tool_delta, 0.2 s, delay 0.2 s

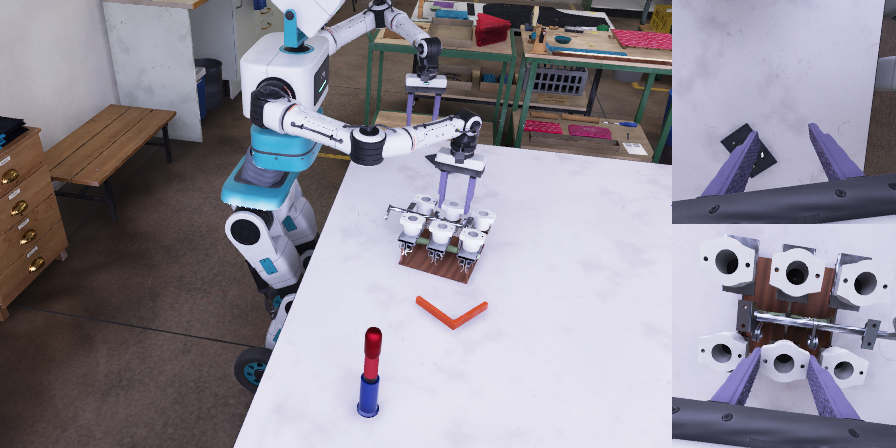R 361 909 1485, 0 100 -1, -91 0 42, 63. L 308 840 1898, -1 100 0, -100 -1 7, 72. Base. Camera 1041, 1 55 83, 100 -2 0

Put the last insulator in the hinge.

R498499505500499500490 L500500500 B500500500
